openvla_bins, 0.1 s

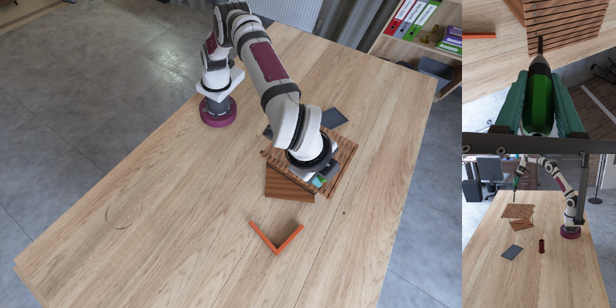R 205 48 451, 51 34 79, 63 -77 -7, 31. Camera 725, 0 -50 -87

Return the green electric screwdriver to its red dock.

136 116 128 126 122 120 1
